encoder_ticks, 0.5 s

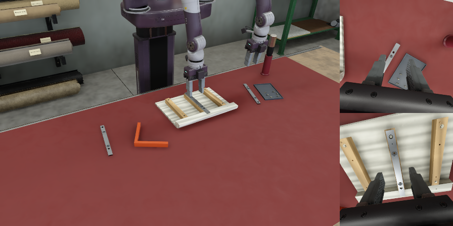R joints -15 50 32 83 -6 10 19, 456 -85 845, 9 1 -100, -2 100 0, 52. L joints 10 51 12 99 -3 26 -7, 423 257 904, -14 0 -99, -1 100 0, 44. Torso joints 807. Base. Camera 1416 -736 1543, -72 39 -58, 47 88 1
1875,2614,2414,2989,1985,2166,2265,52,2160,2629,2179,3177,2014,2346,1973,44,807,0,0,2048

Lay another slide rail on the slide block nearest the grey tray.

1867,2563,2424,3044,1997,2177,2262,52,2159,2629,2179,3176,2014,2345,1974,44,807,0,0,2048
